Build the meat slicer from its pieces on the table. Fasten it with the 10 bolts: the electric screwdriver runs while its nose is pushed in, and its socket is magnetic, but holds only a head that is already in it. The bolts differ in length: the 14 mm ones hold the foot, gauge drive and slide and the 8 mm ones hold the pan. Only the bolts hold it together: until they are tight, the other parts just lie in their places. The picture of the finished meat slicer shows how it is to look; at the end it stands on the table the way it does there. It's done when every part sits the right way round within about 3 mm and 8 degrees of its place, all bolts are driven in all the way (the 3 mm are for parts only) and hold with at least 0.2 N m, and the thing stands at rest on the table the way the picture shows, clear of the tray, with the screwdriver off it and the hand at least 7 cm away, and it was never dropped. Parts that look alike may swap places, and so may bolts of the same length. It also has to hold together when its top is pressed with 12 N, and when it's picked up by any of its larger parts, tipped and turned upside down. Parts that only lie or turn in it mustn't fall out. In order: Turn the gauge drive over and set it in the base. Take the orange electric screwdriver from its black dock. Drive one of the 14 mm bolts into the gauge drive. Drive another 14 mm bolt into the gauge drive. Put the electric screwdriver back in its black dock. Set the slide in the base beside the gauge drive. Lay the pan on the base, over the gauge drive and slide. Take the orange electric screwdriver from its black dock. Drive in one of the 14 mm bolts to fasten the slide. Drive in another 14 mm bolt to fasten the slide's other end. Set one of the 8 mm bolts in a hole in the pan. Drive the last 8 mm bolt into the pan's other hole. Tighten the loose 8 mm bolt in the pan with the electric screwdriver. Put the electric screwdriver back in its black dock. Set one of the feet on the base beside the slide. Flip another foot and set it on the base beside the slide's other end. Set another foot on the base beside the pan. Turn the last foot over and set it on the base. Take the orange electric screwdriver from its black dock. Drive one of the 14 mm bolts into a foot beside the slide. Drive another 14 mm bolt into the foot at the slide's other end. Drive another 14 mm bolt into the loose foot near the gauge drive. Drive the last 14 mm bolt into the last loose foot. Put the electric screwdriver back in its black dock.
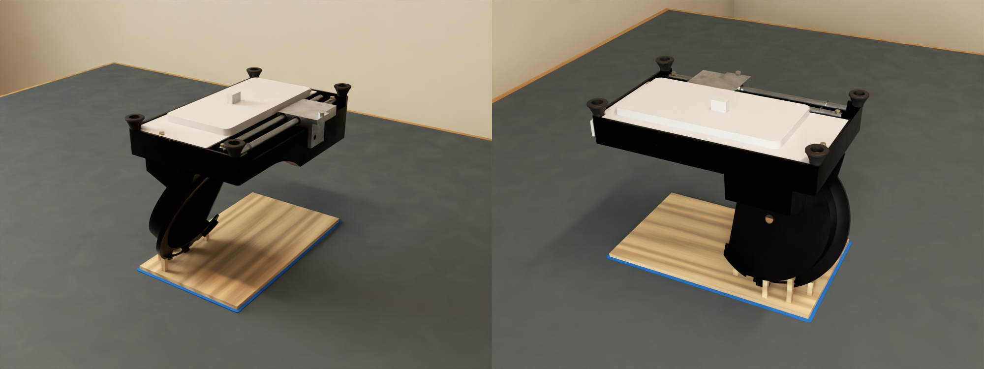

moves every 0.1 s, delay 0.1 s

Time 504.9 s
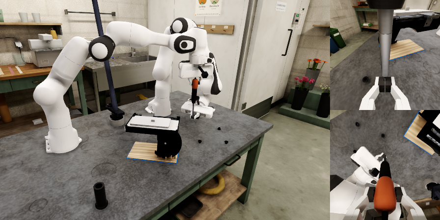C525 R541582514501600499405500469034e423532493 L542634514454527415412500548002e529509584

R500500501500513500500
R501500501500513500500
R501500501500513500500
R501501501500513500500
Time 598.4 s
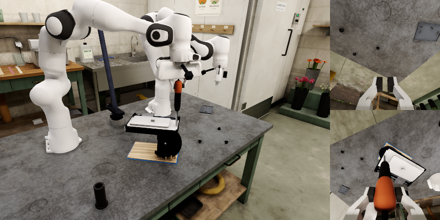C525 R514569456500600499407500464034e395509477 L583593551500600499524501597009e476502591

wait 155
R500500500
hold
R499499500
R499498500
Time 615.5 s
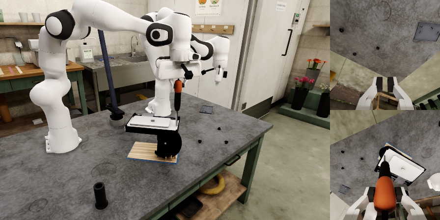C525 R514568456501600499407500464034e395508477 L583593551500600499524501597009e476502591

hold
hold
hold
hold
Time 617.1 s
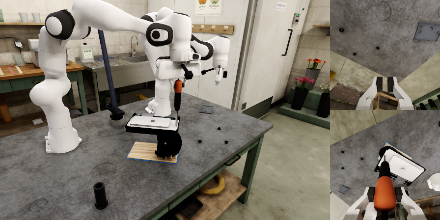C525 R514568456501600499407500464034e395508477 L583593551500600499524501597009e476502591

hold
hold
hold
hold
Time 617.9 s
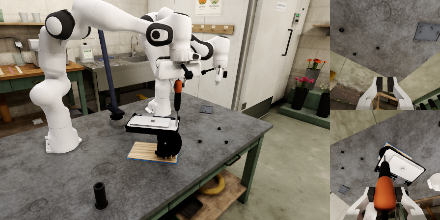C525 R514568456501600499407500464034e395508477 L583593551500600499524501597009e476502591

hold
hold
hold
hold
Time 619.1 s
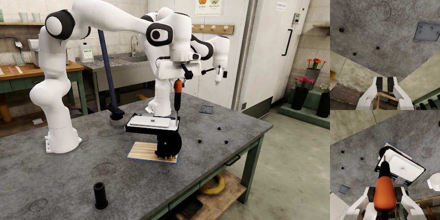C525 R514568456501600499407500464034e395508477 L583593551500600499524501597009e476502591

R499499499
R499498499
hold
R500498499
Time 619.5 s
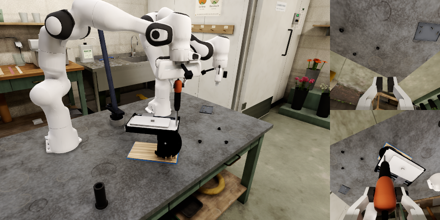C525 R513568456501600499407500464034e395508477 L583593551500600499524501597009e476502591

hold
hold
hold
hold
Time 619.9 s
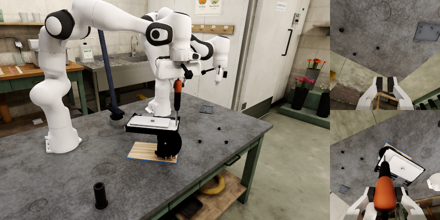C525 R513568456500600499407500464034e395508477 L583593551500600499524501597009e476502591

hold
hold
hold
hold
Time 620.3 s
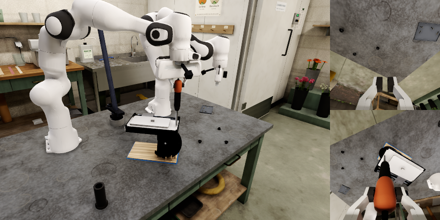C525 R513568456500600499407500464034e395508477 L583593551500600499524501597009e476502591

hold
hold
hold
hold
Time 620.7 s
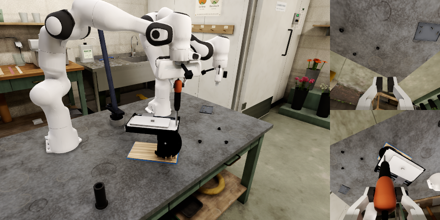C525 R513568456500600499407500464034e395508477 L583593551500600499524501597009e476502591

hold
hold
hold
hold
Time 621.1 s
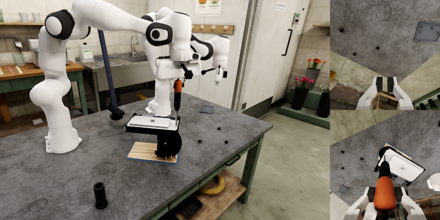C525 R513568456500600499407500464034e395508477 L583593551500600499524501597009e476502591

hold
hold
hold
hold
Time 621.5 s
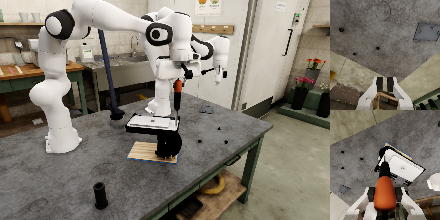C525 R513568456500600499407500464034e395508477 L583593551500600499524501597009e476502591

hold
hold
hold
hold
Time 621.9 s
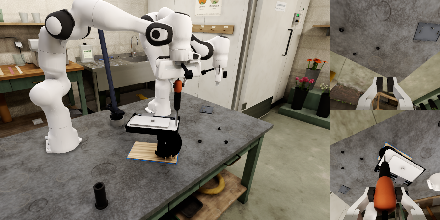C525 R513568456500600499407500464034e395508477 L583593551500600499524501597009e476502591

hold
hold
hold
hold
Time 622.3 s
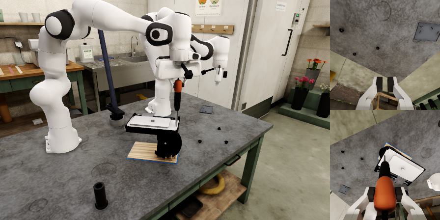C525 R513568456500600499407500464034e395508477 L583593551500600499524501597009e476502591

hold
hold
hold
hold
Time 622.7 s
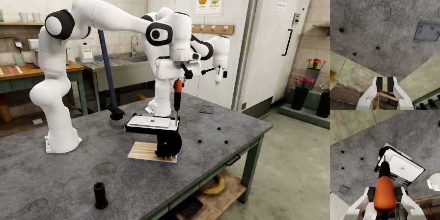C525 R513568456501600499407500464034e395508477 L583593551500600499524501597009e476502591

hold
hold
hold
hold
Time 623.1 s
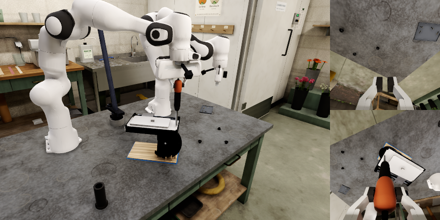C525 R513568456500600499407500464034e395508477 L583593551500600499524501597009e476502591

hold
hold
hold
hold
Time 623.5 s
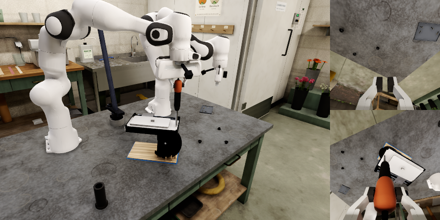C525 R513568456500600499407500464034e395508477 L583593551500600499524501597009e476502591

hold
hold
hold
hold
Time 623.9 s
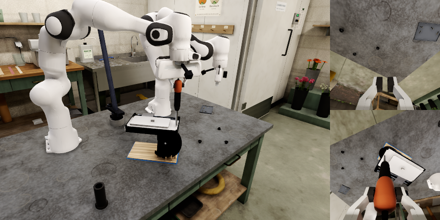C525 R513568456500600499407500464034e395508477 L583593551500600499524501597009e476502591

hold
hold
hold
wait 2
R500500501
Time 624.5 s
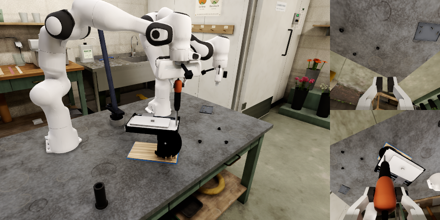C525 R513568456500600499407500464034e395508477 L583593551500600499524501597009e476502591

hold
hold
R500500500
R500501499
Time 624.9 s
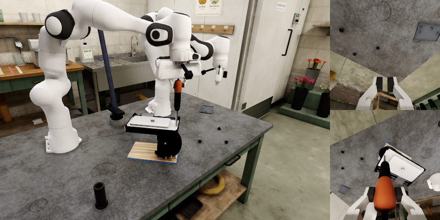C525 R513568456501600499407500464034e395508477 L583593551500600499524501597009e476502591

R501501499
R501501500
hold
hold
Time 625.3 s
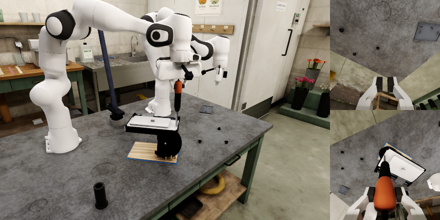C525 R514569456500600499407500464034e396509477 L583593551500600499524501597009e476502591

hold
hold
hold
hold
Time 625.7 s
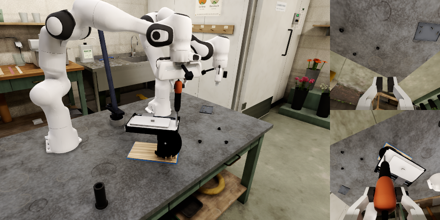C525 R514569456500600499407500464034e396509477 L583593551500600499524501597009e476502591

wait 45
R500500500
R500501500
R500503500
R500504500
R500505500
hold
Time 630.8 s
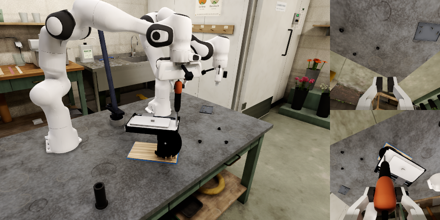C525 R514569456500600499407500464034e396509477 L583593551500600499524501597009e476502591

hold
R500504500
hold
R500505500
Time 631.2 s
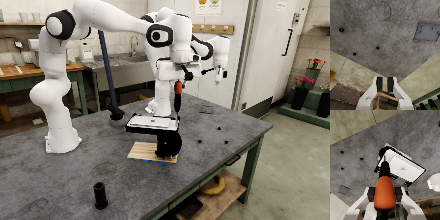C525 R514570456500600499407500464034e396509477 L583593551500600499524501597009e476502591

hold
hold
hold
hold
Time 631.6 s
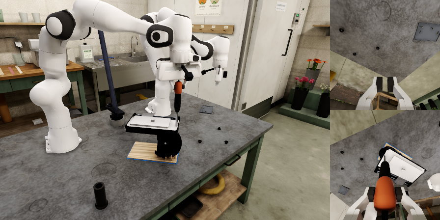C525 R514570456500600499407500464034e396509477 L583593551500600499524501597009e476502591

hold
R500504501
hold
hold
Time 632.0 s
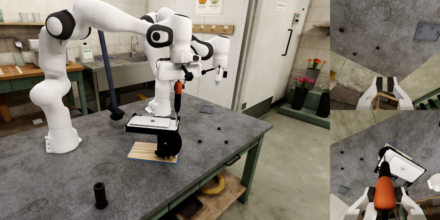C525 R514570456500600499407500464034e396509477 L583593551500600499524501597009e476502591

hold
R499505500
hold
hold
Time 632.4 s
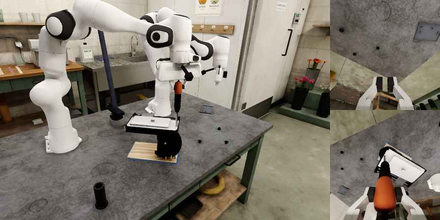C525 R514570456501600499407500464034e395509477 L583593551500600499524501597009e476502591

hold
hold
hold
hold
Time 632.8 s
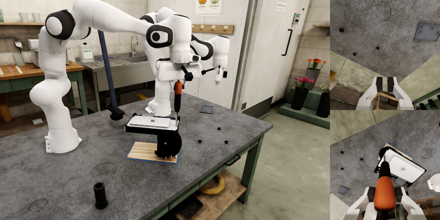C525 R514570456501600499407500464034e395509477 L583593551500600499524501597009e476502591

R500505500
hold
hold
hold
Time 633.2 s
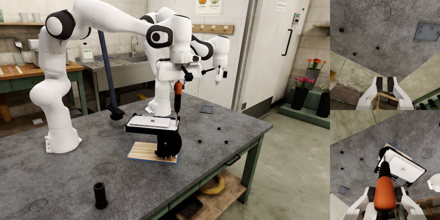C525 R514570456500600499407500464034e396509477 L583593551500600499524501597009e476502591

R499505500
hold
hold
hold
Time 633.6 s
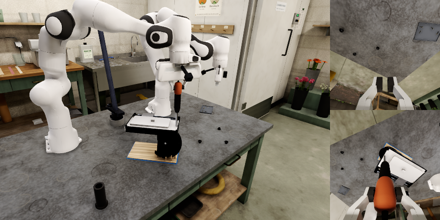C525 R514571456501600499407500464034e395508477 L583593551500600499524501597009e476502591

R500503500
R500501500
R500499500
R500499500
